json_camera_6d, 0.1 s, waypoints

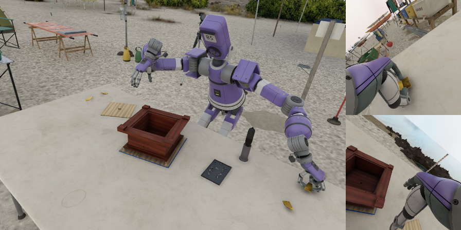R -167 -184 1291, -7 87 49, -62 34 -71, 96, tips 15 -12 123, 21 106 124, 4 106 125, -13 107 122. L 619 337 1035, -5 88 47, -80 -32 51, 14, tips 18 -26 107, 18 -66 108, 6 -45 63, -10 -43 55. Base. Camera 763, 7 -87 -49
{"right": {"position": [-0.167, -0.184, 1.291], "rotation": [0.784, 0.352, -0.511, -0.616, 0.343, -0.709], "gripper": 0.096, "thumb": [0.015, -0.012, 0.123], "index": [0.021, 0.106, 0.124], "middle": [0.004, 0.106, 0.125], "ring": [-0.013, 0.107, 0.122]}, "left": {"position": [0.619, 0.337, 1.035], "rotation": [-0.602, 0.350, -0.718, -0.797, -0.322, 0.511], "gripper": 0.014, "thumb": [0.018, -0.026, 0.107], "index": [0.018, -0.066, 0.108], "middle": [0.006, -0.045, 0.063], "ring": [-0.010, -0.043, 0.055]}, "base": [0.000, 0.000, 0.000]}

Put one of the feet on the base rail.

{"right": {"position": [-0.167, -0.184, 1.292], "rotation": [0.785, 0.351, -0.511, -0.616, 0.343, -0.709], "gripper": 0.096, "thumb": [0.015, -0.012, 0.123], "index": [0.021, 0.106, 0.124], "middle": [0.004, 0.106, 0.125], "ring": [-0.013, 0.107, 0.122]}, "left": {"position": [0.537, 0.297, 1.020], "rotation": [-0.814, 0.224, -0.536, -0.578, -0.410, 0.706], "gripper": 0.000, "thumb": [0.017, -0.033, 0.104], "index": [0.018, -0.058, 0.105], "middle": [0.006, -0.045, 0.063], "ring": [-0.010, -0.043, 0.056]}, "base": [0.000, 0.000, 0.000]}
